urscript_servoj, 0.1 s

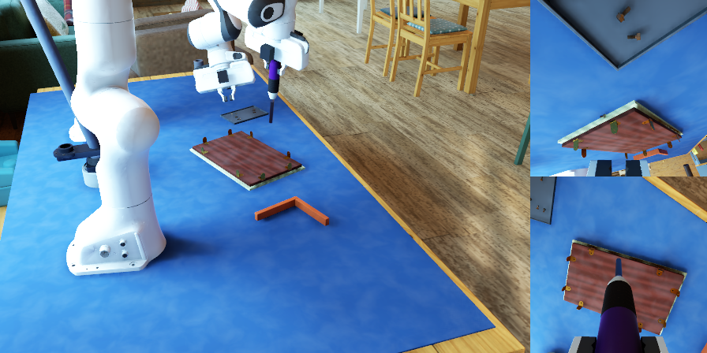R joints 22 4 12 124 15 46 -10, 518 -22 281, -1 23 -97, 56 -80 -20, 31. L joints -13 6 22 153 65 34 20, 440 254 103, 0 -55 -84, 94 -28 18, 10. Camera 61 -1442 758, 25 84 -49, 96 -29 -2
servoj([0.3879, 0.0653, 0.2075, 2.1634, 0.2630, 0.8051, -0.1745]) # right
rq_move(155) # right
servoj([-0.2309, 0.0990, 0.3820, 2.6778, 1.1380, 0.5987, 0.3518]) # left
rq_move(224) # left

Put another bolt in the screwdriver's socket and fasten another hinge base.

servoj([0.3598, 0.0306, 0.1731, 2.2027, 0.1419, 0.8531, -0.1496]) # right
rq_move(254) # right
servoj([-0.2126, 0.1203, 0.3776, 2.6680, 1.0297, 0.5110, 0.3119]) # left
